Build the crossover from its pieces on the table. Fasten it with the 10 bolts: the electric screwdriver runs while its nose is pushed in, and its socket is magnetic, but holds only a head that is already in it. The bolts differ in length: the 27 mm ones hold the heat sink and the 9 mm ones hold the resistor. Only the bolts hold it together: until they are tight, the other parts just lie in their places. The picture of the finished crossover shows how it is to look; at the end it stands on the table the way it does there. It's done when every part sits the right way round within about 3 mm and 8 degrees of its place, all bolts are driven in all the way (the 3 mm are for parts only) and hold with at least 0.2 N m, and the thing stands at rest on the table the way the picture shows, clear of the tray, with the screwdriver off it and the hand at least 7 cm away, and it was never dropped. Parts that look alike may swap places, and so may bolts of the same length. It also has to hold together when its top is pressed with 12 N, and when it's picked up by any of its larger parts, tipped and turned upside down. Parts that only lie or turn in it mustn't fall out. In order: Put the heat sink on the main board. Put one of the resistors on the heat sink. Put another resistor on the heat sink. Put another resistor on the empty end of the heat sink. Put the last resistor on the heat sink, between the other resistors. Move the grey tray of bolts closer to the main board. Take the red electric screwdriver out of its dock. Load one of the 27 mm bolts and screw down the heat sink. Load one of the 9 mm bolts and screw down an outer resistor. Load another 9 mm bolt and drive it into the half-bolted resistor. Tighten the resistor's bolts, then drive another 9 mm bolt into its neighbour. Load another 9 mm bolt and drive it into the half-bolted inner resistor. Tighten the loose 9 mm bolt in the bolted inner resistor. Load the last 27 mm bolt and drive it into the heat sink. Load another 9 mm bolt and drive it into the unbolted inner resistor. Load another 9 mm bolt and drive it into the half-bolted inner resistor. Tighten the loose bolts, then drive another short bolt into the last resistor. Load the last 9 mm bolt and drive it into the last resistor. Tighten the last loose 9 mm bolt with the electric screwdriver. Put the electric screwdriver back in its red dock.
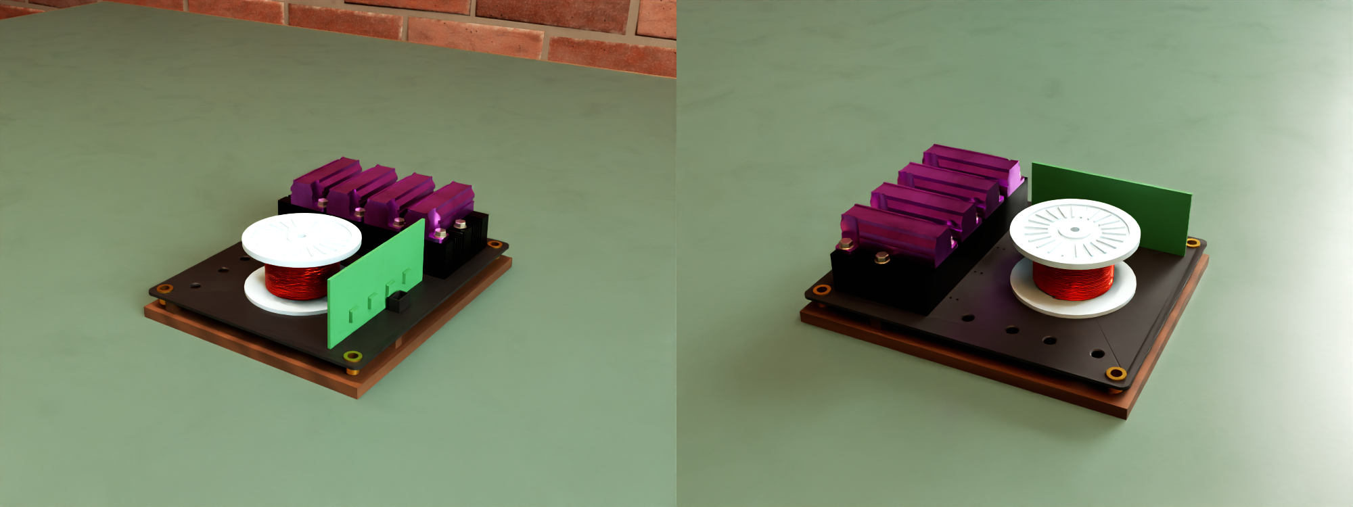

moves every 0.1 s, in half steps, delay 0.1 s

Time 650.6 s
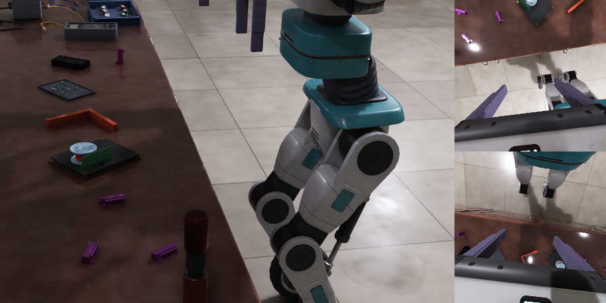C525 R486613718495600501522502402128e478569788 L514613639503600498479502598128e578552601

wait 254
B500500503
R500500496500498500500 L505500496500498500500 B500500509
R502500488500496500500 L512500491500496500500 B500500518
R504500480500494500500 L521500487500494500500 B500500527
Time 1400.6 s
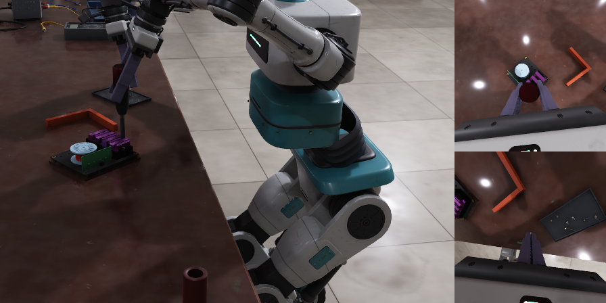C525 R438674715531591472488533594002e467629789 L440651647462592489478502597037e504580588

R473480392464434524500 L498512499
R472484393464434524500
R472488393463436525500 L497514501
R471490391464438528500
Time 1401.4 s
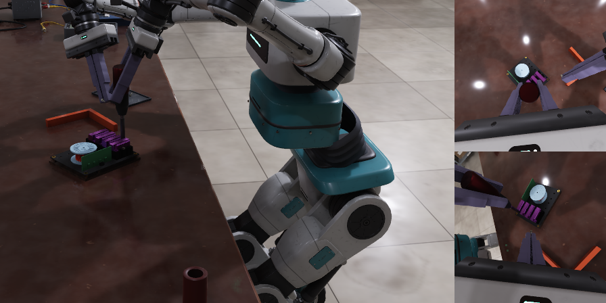C525 R430666668533584457412544519002e455632758 L440651647461592489478502597037e503580588

R476510393461442538500 L497512501
R477516396463444539500 L497508501
R486528410467456535500 L497502501
R496540432477470526500 L498498499
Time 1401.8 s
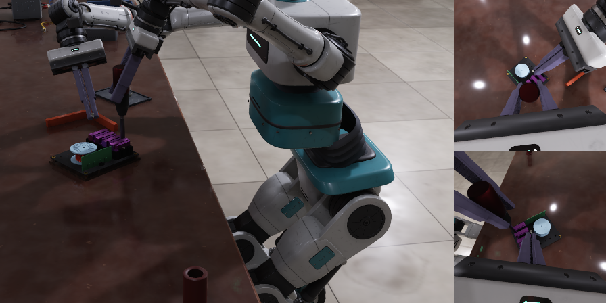C525 R427667645532579448407517467002e455634738 L440651647462592489478502597037e503580589

R503540458487484516500 L497500501
R504530477 L497502501
R501520489
R500514496
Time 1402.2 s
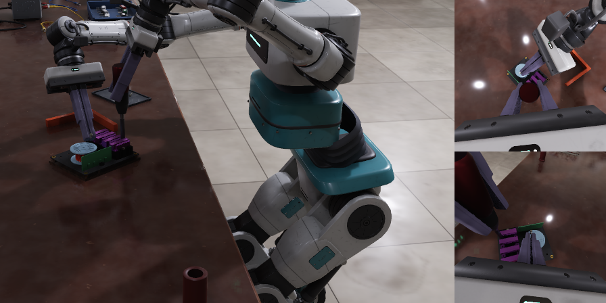C525 R428675634530577444412500452002e456637731 L440650647462592489478502597037e504580588

R500512500
R499510502
R499510502
R499510502502500501500
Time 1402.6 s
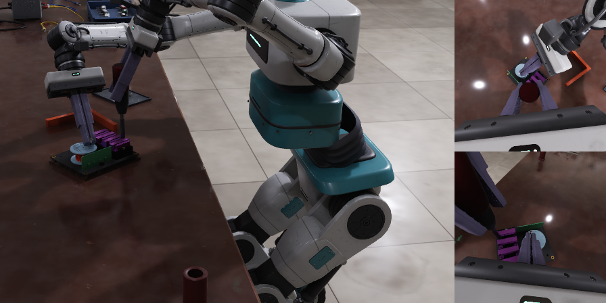C525 R428676634530577444412500453002e457638731 L440650647462592489478502597037e504580588

hold
hold
hold
hold
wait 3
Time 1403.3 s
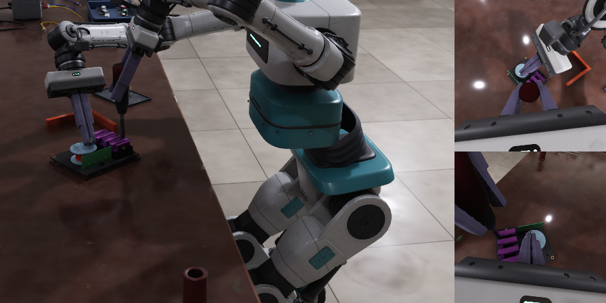C525 R428676634530577444412500453002e457638731 L440650647462592489478502597037e504580588

hold
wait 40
L498502499
L498498499
L497490501
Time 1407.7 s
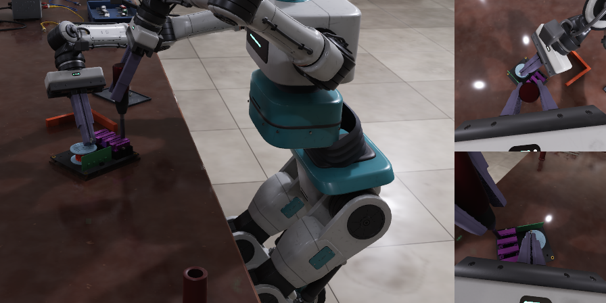C525 R428676634530577444412500453002e457638731 L440650647461592489478502597037e504580588

L497478501
L497464501
L497458501
R498508504 L496454503e511482509
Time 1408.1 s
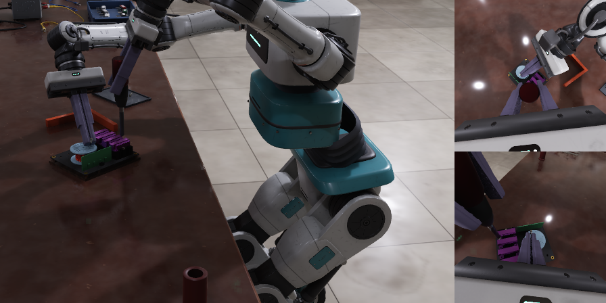C525 R428676634530577444412500452002e457638731 L440644647461591490478501597037e505578588

R497502505 L500450504
R496488511 L501448503500502500500
R495464518500500500500 L499450506500506500500
R499444527496496498500 L502456513501512498500
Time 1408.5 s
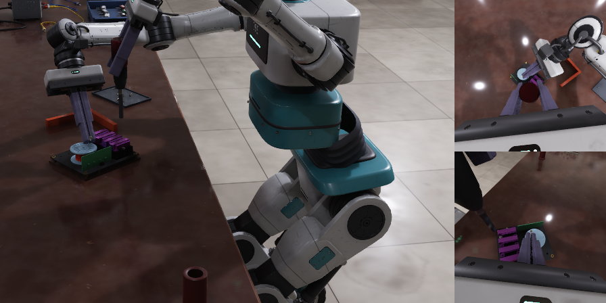C525 R427673636530577444412500453002e456637733 L439633648461592491480501598037e507575590

R512446548489492491500 L506466526499522497500
R532458566479486484500 L508478536499530497500
R549490577474484481500 L508488543499534497500
R559518576474484481500 L508492543500536500500e494502503
